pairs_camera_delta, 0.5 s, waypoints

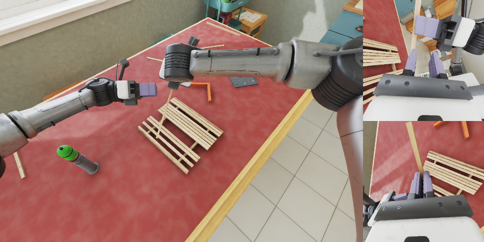R -21 -149 545, -9 -9 99, 95 30 12, 6. L -96 -104 528, 100 -5 5, 5 6 -100, 30. Base. Head -9 57. Camera 650, 0 -54 -84

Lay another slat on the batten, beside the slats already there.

R: position x=+0 y=+0 z=+0 grip=-6 | L: position x=+7 y=+72 z=+30 rotation rx=-0.3 ry=-4.2 rz=+20.0 | base forward=+0 left=+0 turn_left=+0.0 | head pan=+0.1 tilt=+0.0
